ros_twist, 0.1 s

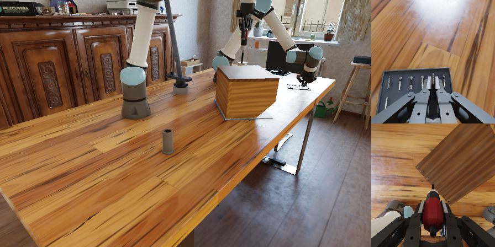R 355 118 375, -1 0 -100, 6 -100 0, 30. L 580 648 30, -21 51 -84, 92 39 1, 6. Camera 989 -1130 489, -58 69 -43, 76 64 1

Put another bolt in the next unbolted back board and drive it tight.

right_twist: {linear: {x: 0.001, y: 0.001, z: -0.023}, angular: {x: 0.00, y: 0.00, z: 0.00}}
right_gripper: {position: 0.020}
left_twist: {linear: {x: 0.000, y: 0.000, z: 0.000}, angular: {x: 0.00, y: 0.00, z: 0.00}}
left_gripper: {position: 0.000}
